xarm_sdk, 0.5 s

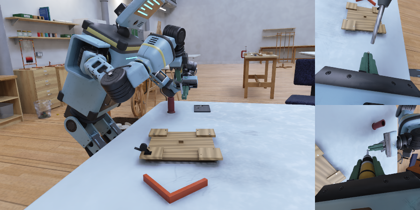R 464 -151 248, -2 53 -85, 0 85 53, 30. L 466 -58 131, 1 -76 -65, -100 0 -1, 2. Base. Camera 694 -1209 385, -30 92 -24, 95 30 -4
right.set_servo_cartesian([464.3, -150.5, 248.0, 147.9, -1.2, -179.3])
right.set_gripper_position(230)
left.set_servo_cartesian([466.1, -58.0, 131.0, -179.0, -49.8, -90.7])
left.set_gripper_position(12)
base.move(0.0, 0.0, 0.0)

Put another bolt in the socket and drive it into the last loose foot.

right.set_servo_cartesian([467.2, -134.7, 234.3, 147.8, -1.2, -179.3])
right.set_gripper_position(4)
left.set_servo_cartesian([466.0, -58.0, 131.0, -179.0, -49.8, -90.7])
left.set_gripper_position(0)
base.move(0.0, -0.1, 0.0)
